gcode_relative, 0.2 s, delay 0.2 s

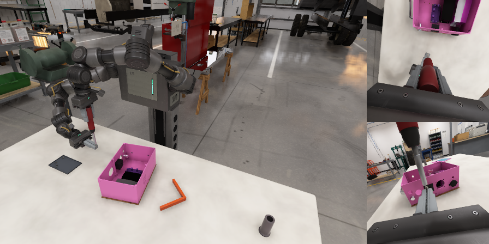R 501 -55 138, 0 99 -16, 100 0 0, 2. L 501 -46 321, 0 0 -100, 99 14 0, 35. Base. Camera 1080 709 838, -78 -35 -53, -43 90 4

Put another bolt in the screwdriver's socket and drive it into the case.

T1 G91 G1 X-0.6 Y-0.8 Z0.9 A0.0 B0.0 C0.0 S0.0
T2 G91 G1 X0.1 Y-0.1 Z-0.5 A0.0 B0.0 C0.0 S22.1
